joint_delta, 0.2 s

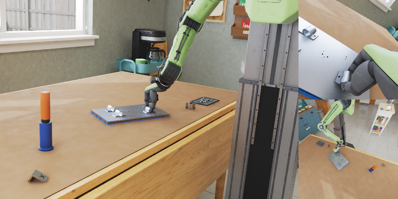R joints -50 40 105 -81 144, 69 -474 30, 2 -7 -100, -46 -89 5, 5, tips 15 32 124, 16 60 125, 6 45 63, -10 43 56. Torso joints 818. Base. Camera 1350 335 466, -82 -52 -25, -55 84 5

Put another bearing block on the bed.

R501499500499499503t500497500i499504500m500500500r500500500 B500500500
